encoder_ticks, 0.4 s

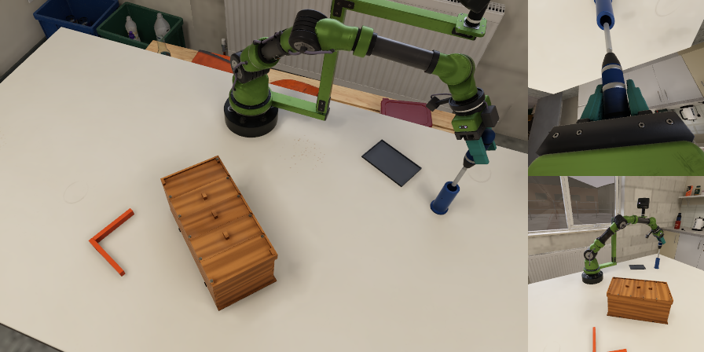R joints -54 39 45 68 -58 56 12, 125 624 257, 15 59 -79, -97 26 1, 38. Camera 871 370 1014, -54 -20 -82, -36 93 1
1431,2496,2557,2818,1393,2685,2190,38

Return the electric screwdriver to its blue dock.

1430,2514,2530,2885,1379,2593,2269,28
